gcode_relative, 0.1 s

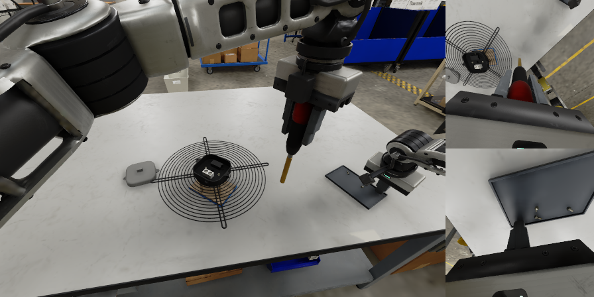R 495 -479 778, 17 -30 -94, 86 50 0, 0. L 421 -139 1039, 0 0 -100, -78 -62 0, 35. Base. Head 0 40. Camera 125 0 1248, 77 0 -64, 0 -100 0

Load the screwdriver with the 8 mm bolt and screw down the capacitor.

T1 G91 G1 X0.0 Y0.0 Z0.0 A0.0 B0.0 C0.0 S0.2
T2 G91 G1 X0.0 Y0.0 Z0.0 A0.0 B0.0 C0.0 S24.7
